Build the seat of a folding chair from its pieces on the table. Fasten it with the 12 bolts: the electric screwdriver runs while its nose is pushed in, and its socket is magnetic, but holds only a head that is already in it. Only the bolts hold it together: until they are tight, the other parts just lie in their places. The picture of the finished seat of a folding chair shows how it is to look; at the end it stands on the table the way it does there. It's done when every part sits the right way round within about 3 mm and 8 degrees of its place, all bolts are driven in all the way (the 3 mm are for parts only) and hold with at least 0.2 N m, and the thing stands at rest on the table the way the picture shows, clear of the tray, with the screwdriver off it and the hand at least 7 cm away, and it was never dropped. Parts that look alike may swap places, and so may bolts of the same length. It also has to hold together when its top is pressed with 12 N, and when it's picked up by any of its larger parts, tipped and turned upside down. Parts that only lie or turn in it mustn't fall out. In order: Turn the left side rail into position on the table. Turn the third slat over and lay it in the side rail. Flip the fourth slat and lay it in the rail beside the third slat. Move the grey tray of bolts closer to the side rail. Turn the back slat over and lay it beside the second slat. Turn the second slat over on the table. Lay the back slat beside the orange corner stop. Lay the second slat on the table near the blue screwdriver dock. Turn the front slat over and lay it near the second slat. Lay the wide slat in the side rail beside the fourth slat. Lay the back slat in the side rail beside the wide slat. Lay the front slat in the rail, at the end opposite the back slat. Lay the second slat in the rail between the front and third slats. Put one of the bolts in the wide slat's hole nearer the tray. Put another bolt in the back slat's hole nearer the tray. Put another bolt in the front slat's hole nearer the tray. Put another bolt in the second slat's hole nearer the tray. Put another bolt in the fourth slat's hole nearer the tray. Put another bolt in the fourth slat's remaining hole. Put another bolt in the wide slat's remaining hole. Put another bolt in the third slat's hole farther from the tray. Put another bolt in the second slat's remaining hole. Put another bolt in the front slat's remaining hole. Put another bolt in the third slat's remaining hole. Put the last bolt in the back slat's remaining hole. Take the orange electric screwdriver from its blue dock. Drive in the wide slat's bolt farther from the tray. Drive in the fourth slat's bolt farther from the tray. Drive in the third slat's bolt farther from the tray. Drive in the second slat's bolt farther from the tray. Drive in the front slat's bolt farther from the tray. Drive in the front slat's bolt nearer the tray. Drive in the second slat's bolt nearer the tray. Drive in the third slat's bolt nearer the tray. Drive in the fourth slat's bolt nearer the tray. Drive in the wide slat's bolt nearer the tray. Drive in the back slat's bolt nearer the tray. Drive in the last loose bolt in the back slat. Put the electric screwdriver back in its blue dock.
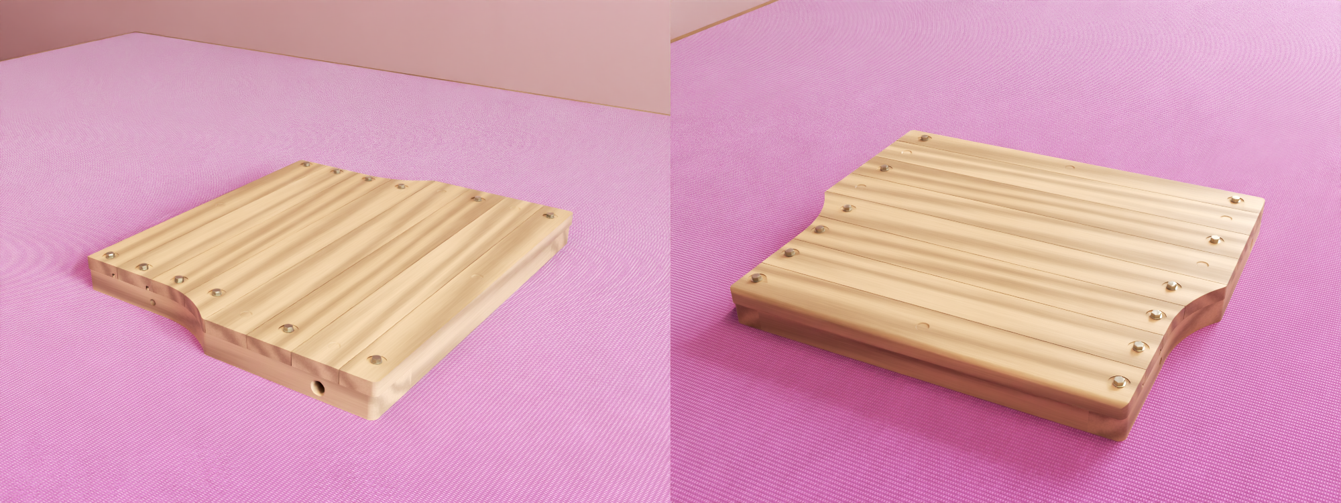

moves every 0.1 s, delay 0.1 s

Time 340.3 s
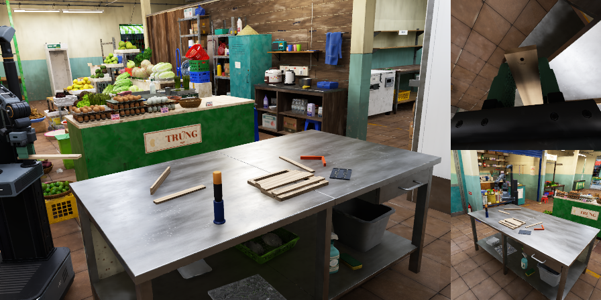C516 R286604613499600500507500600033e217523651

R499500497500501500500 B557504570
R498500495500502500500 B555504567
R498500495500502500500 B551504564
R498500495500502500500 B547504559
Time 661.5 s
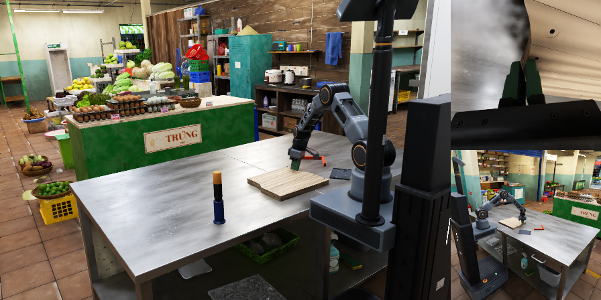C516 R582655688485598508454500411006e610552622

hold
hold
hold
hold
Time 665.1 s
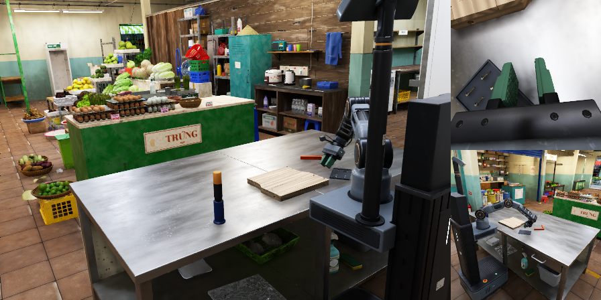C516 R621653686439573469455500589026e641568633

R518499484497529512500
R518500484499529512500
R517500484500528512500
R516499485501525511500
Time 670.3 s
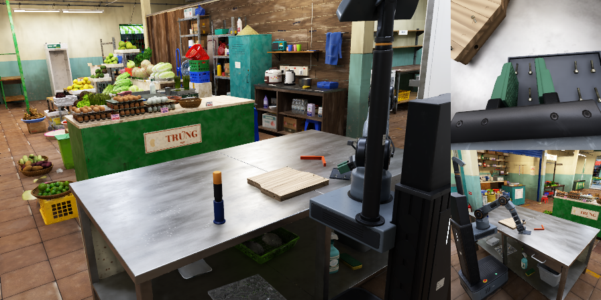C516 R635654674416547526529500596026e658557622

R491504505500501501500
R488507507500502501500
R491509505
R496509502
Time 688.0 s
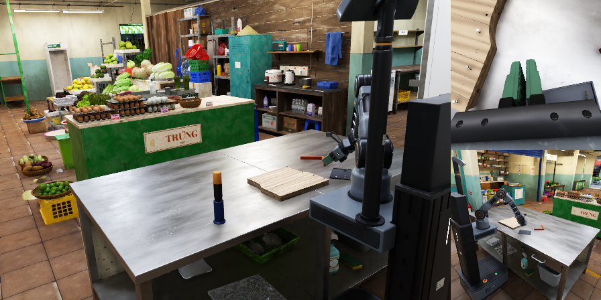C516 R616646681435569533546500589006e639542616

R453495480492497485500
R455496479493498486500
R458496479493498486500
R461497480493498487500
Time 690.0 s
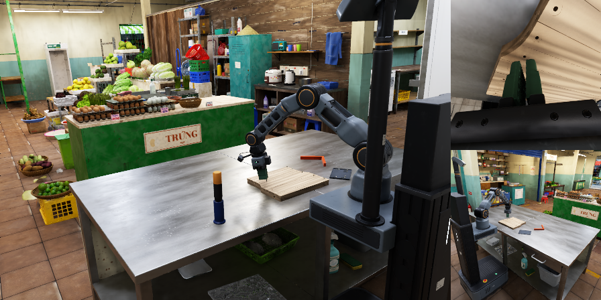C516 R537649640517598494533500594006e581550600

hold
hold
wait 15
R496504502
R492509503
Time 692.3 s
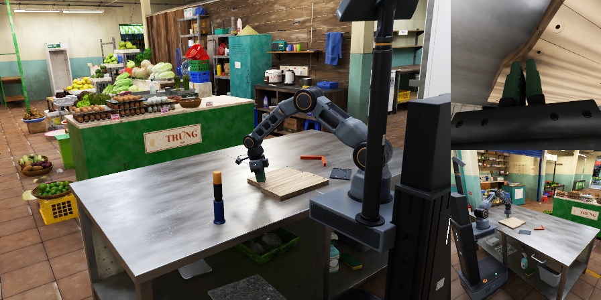C516 R535653641517598494533500594006e579553602

R500502501
hold
hold
hold
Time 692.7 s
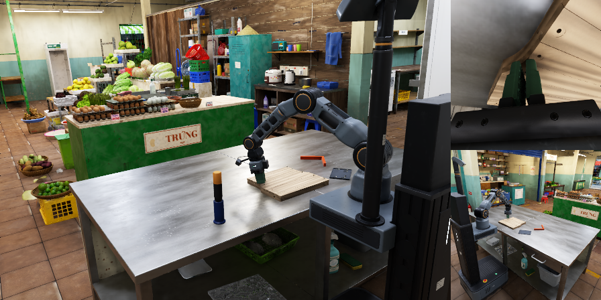C516 R535654641517598494533500594006e579554602

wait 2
R500501500
R500502500
R499502500
R500502500500500500514
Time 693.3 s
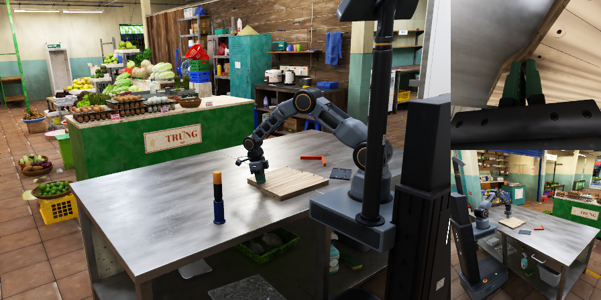C516 R535655641517598494533500594006e578554602

R500501500500500500508
hold
hold
hold
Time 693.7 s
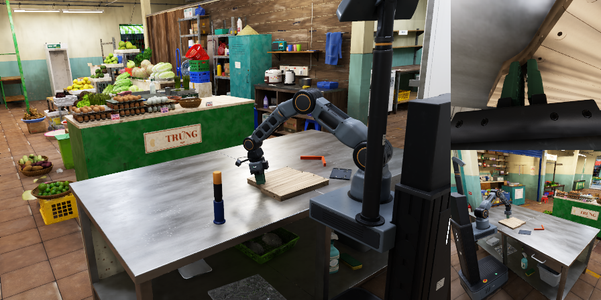C516 R534655641517598494533500594013e578554602

hold
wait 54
R501497500500500500512
R503488500
R509479502501500502500
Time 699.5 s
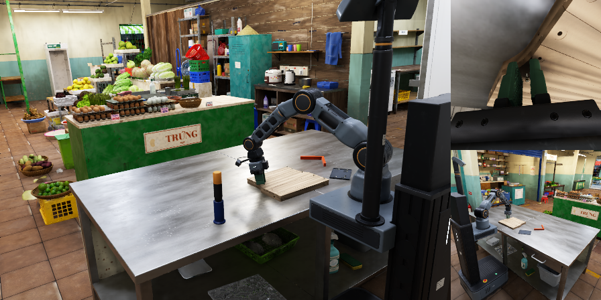C516 R535655641517598494533500594014e578554602

R523478506503500507500
R537482510504500512500
R545489512505500514500
R547494512506500514500
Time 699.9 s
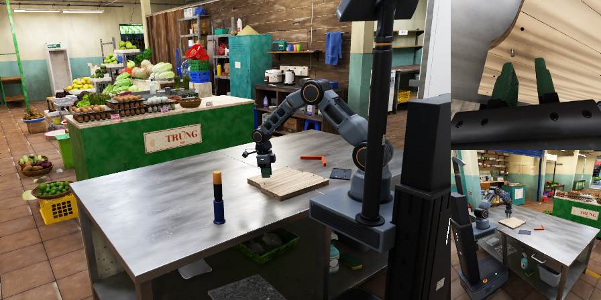C516 R544647644507600498533500594026e588543600

R547497511506500514500
R545497511505500514500
R542497511505500513500
R537498511505500511500
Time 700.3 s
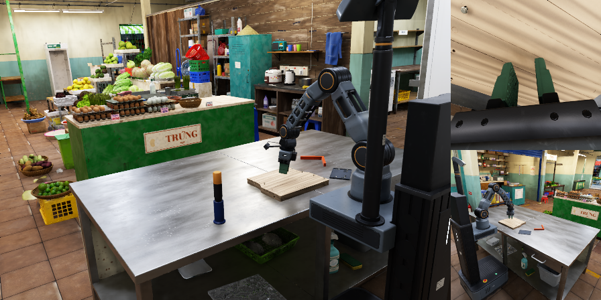C516 R564645649485599505533500594026e604534599

R534498509504500510500
R531499507503499509500
R530500506504499509500
R532501507504500510500
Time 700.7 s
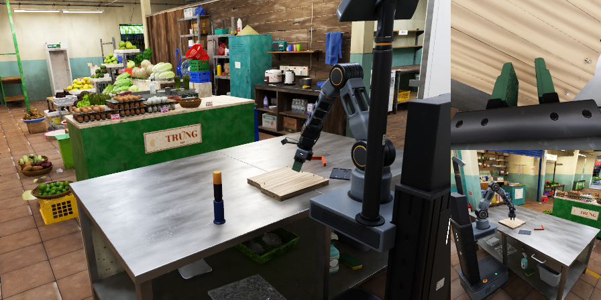C516 R579644653469595510533500594026e614531599

R536500509504500511500
R539500510505499512500
R543501510505499513500
R547501511506500514500
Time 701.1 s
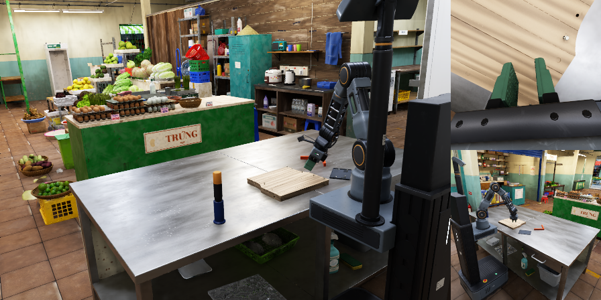C516 R594644657453587516533500594026e624531601

R548501512506500514500
R547502511506499514500
R547502512506499514500
R549502512506500515500
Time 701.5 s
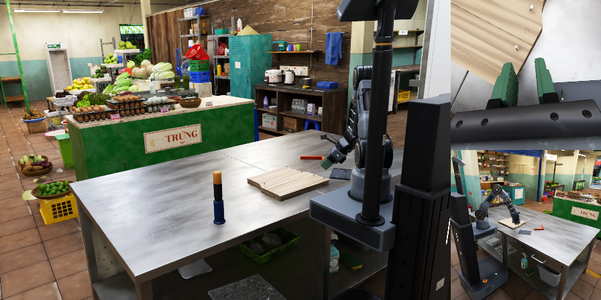C516 R614644663436573522532500595026e638535608

R549502510505500515500
R546505509505500514500
R540511509505500512500
R532516508504500509500
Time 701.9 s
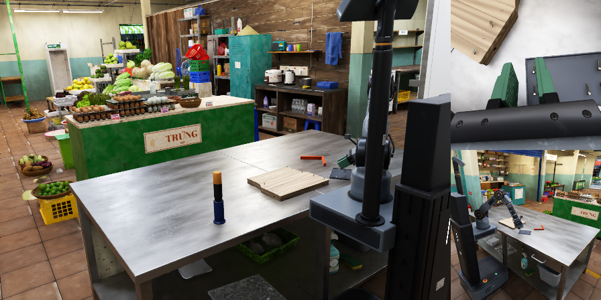C516 R635645668421555527532500595026e655546614

R518517505502500505500
R507514502
R501508501500501501500
hold
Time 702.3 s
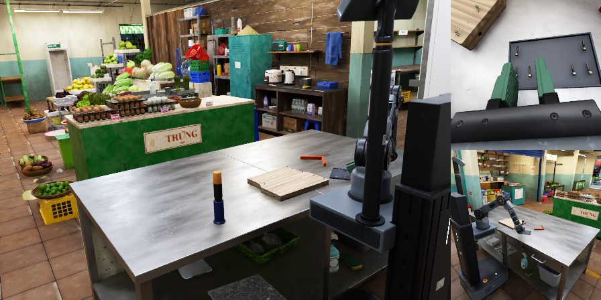C516 R644652670416547528532500595026e663556618

hold
hold
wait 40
R499500500500500500486
R494503502
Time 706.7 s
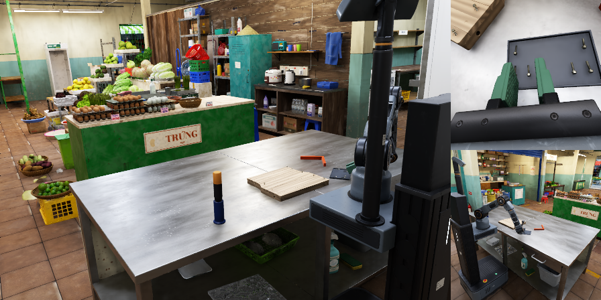C516 R644653670416546529533500595026e664557618

R488507505
R489510505500501499500
R494510503
R498509500
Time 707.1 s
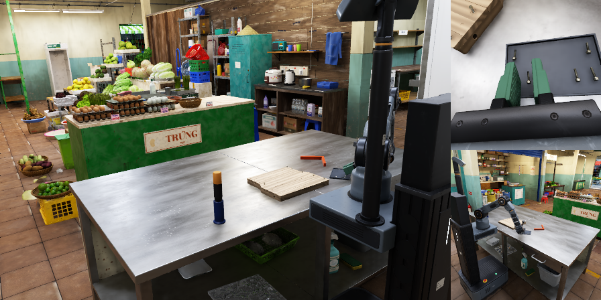C516 R641655672417547529533500594014e662558620

R500508500
hold
R501501500
R500500500500500500488
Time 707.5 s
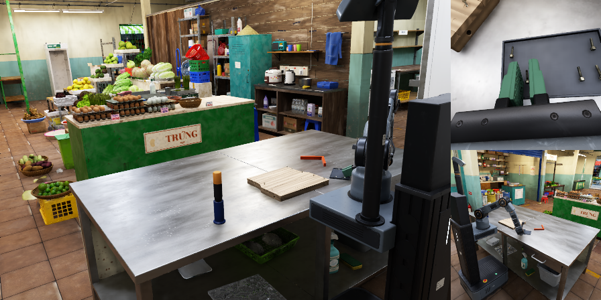C516 R640658672417547530533499594012e662560621

hold
hold
hold
hold
hold
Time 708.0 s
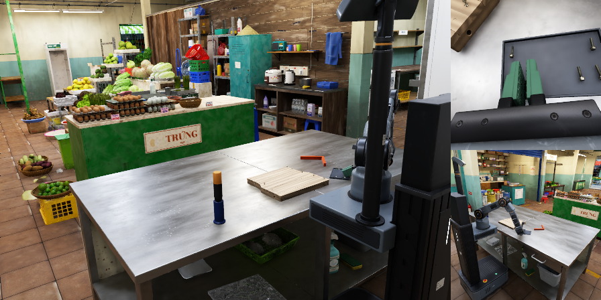C516 R640658672417547530533499594006e662560621

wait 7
R499496500
R498485498499500499500
R490477495498500497500
R476475489497500492500
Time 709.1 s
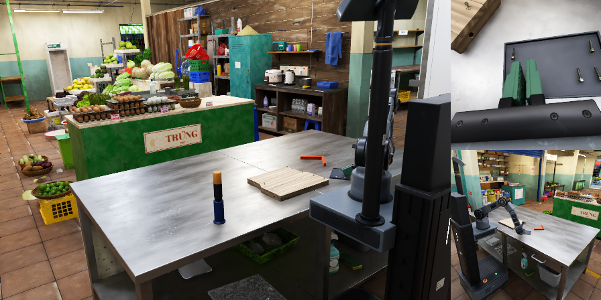C516 R640655672417547530534500594006e661558620

R464479484495500488500
R457486480494500486500
R455492478494499485500
R454493478494499484500
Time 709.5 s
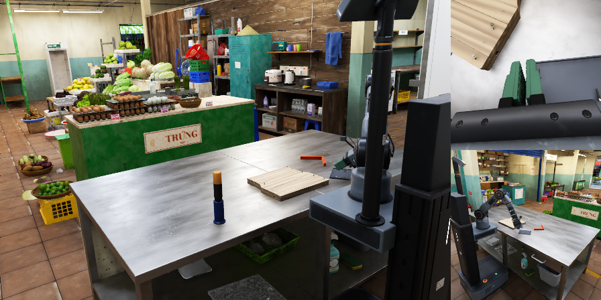C516 R626647665426562527534500594006e649542613

R454493478494500484500
R454495478494500484500
R456497480494500485500
R457497481494500485500
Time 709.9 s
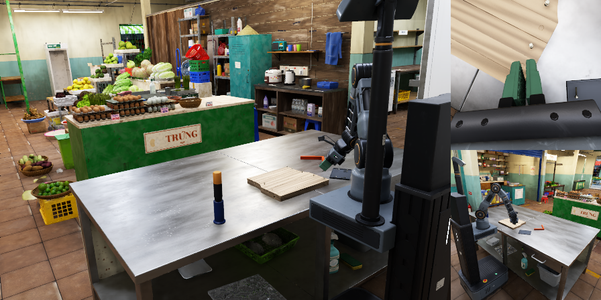C516 R606644655444580521534500594006e632531602

R461497482494500486500
R466497484495500489500
R471498487496500491500
R474499488496500491500
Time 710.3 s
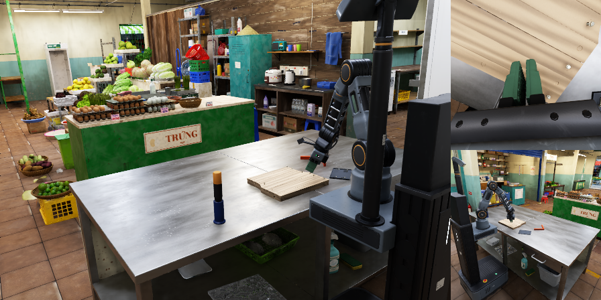C516 R590643647462591514533500594006e621527594

R475499488496500491500
R476499488496500492500
R475499488496501491500
R473499488496501490500
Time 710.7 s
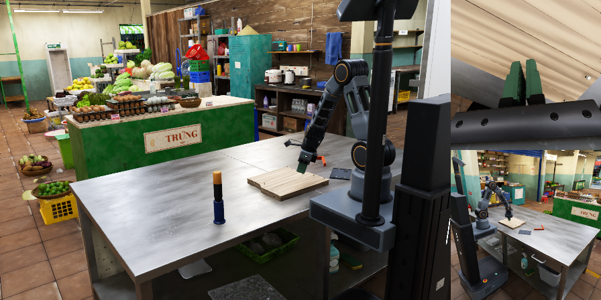C516 R579643641475596509533500594006e614527591

R470500485495500489500
R464500481494500488500
R459500479494500486500
R457499478494501485500
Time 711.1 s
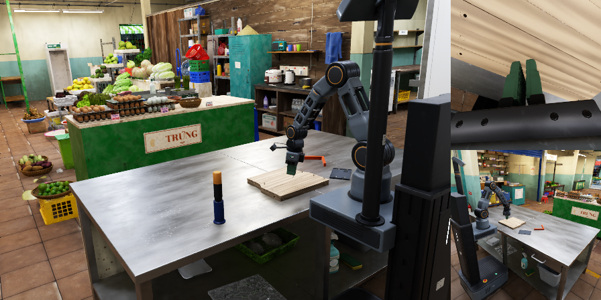C516 R566643634492600503533500594006e605529590

R459502479494501485500
R464510482495500488500
R473516488496500491500
R486516495
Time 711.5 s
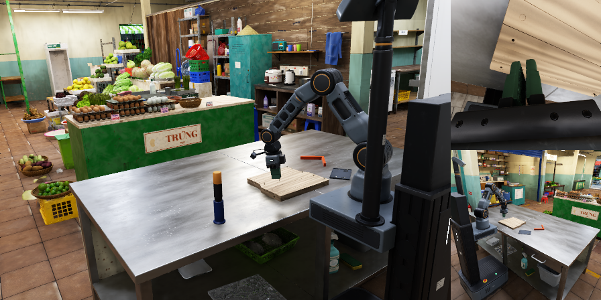C516 R548644625514599496534499594006e591536590

R496512499499500499500
hold
R500501500
hold
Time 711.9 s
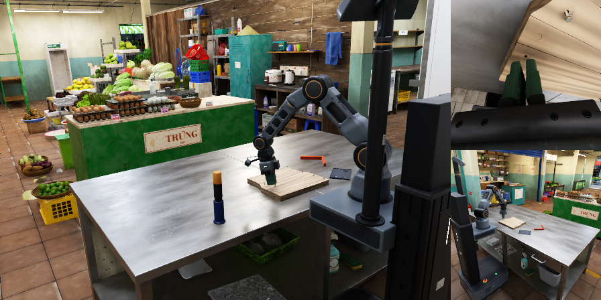C516 R545649624518598494534500594006e585541592

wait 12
R498503501
R493507504
R492510504
R495508502
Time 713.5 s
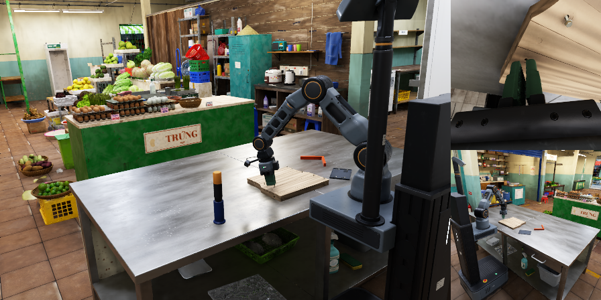C516 R544651624518598494534500594006e584542593

R498506501
R499504501
R500503501
R501501500
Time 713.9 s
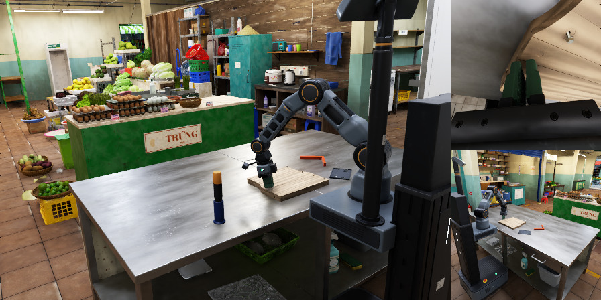C516 R542654625518598494534500594006e582544594

hold
hold
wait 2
R500501500
hold
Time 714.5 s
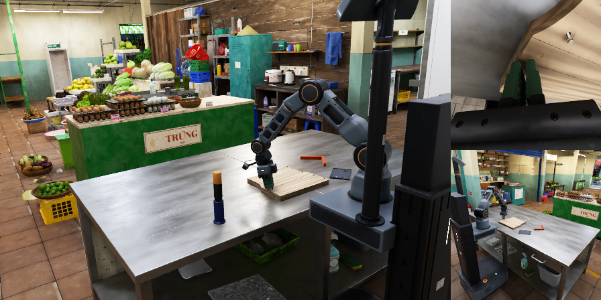C516 R542654625518598494534500594006e582544594

R500502500
R500502500500500500514
R500502500500500500508
hold
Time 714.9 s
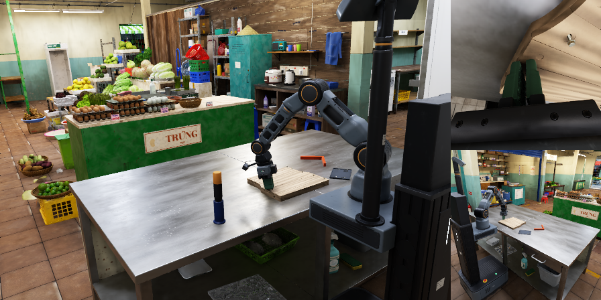C516 R542655625518598494534500594006e582545594

hold
hold
hold
hold
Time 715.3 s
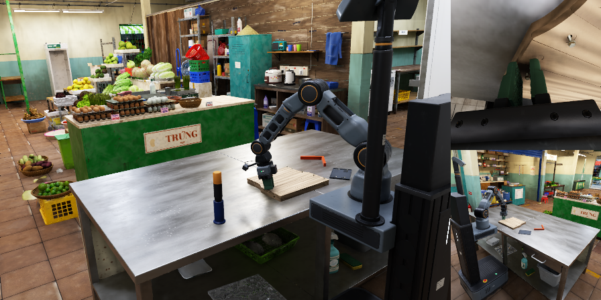C516 R542655625518598494534500594014e582545594

hold
hold
hold
hold
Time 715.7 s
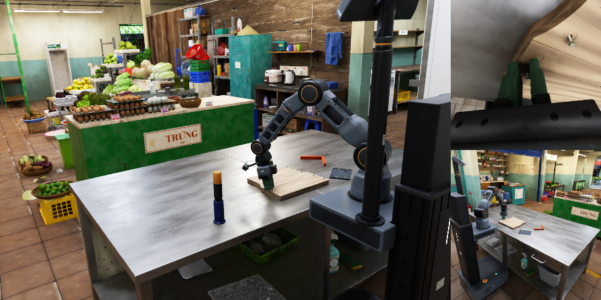C516 R542655625518598494534500594014e582545594

hold
hold
hold
hold
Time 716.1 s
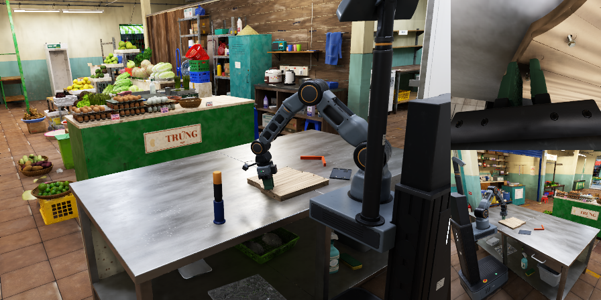C516 R542655625518598494534500594014e582545594

R500498501500500500512
R503489502501500501500
R507479504501500503500
R521478510503501508500
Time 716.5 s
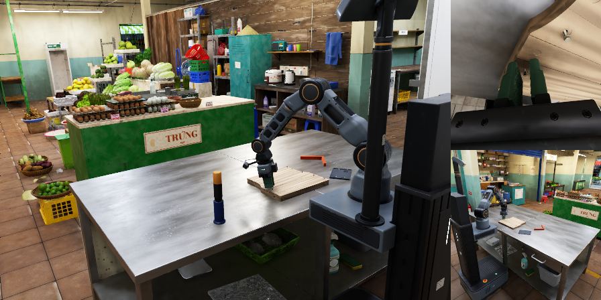C516 R543652626517598495534500594014e583544594

R535483517505502513500
R545489521507502516500
R547495522507502517500
R543498520506501516500
